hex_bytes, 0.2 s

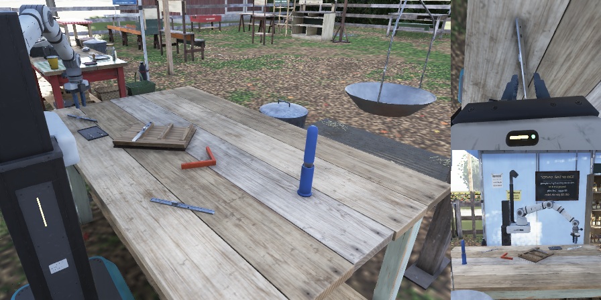R -748 498 1564, 0 100 0, 44 0 90, 30. Base. Camera 578, 0 44 90, 100 0 0

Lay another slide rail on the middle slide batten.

802802844800800800B99800800800
